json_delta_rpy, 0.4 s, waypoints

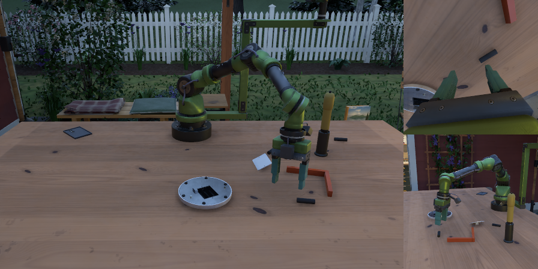R 497 283 61, 13 -2 -99, 54 84 5, 66. Camera 1311 31 539, -92 1 -38, 1 100 0

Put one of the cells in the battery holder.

{"arm": {"position": {"x": 14.1, "y": 45.7, "z": -7.1}, "rotation": {"roll": -6.0, "pitch": -4.7, "yaw": 20.4}}}
